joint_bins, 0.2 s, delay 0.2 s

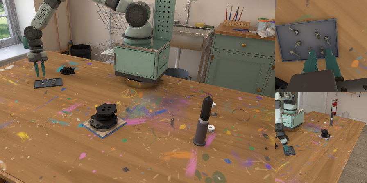R joints 75 65 18 83 -5 40 -113, 280 -487 49, 16 19 -97, 77 -64 0, 21. Camera 1057 463 545, -80 -37 -47, -43 90 3

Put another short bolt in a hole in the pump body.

128 128 128 128 128 128 128 56
